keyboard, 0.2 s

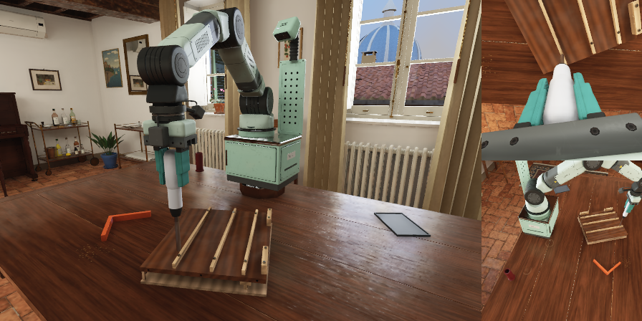R -142 170 521, 1 100 2, 94 0 -35, 34. Camera 406, 0 24 97, 100 1 0

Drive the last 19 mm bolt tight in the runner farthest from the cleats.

> f2 s1 x34
